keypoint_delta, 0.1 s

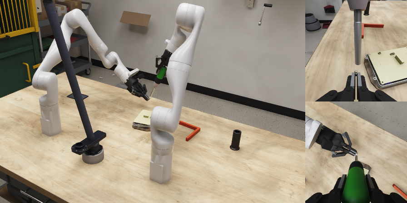R 68 647 1656, -34 92 20, 94 34 5, 36. L -20 828 1711, 70 57 -43, -52 0 -85, 2. Camera 917, 1 45 89, 100 -2 0

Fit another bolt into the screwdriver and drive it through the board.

R500501503508503500490497499 L500500500502500504498500496
